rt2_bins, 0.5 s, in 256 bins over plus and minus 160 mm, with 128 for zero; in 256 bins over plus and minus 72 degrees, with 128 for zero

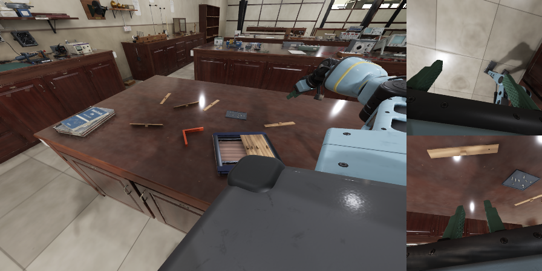R 274 -923 219, 46 -36 -81, 52 85 -8, 36. L 245 525 154, 0 0 -100, 34 -94 1, 110. Base. Head -49 41. Camera 176 -63 543, 50 -57 -65, -75 -66 0

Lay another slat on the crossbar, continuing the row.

0 126 116 129 130 119 117 172 128 128 128 128 128 128 0 128 128 128 128 128
